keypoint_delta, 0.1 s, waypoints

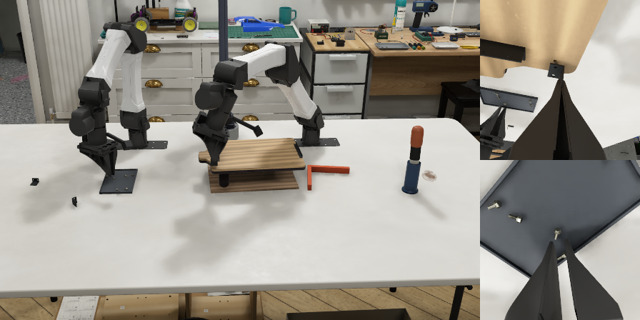R -390 809 1549, -2 100 -4, -48 -5 -87, 11. L -67 720 1471, -40 91 -5, 11 -1 -99, 1. Camera 835, 0 44 90, 100 0 0

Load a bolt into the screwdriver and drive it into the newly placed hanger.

R500500500501499499501499499 L501500500498500505499500496
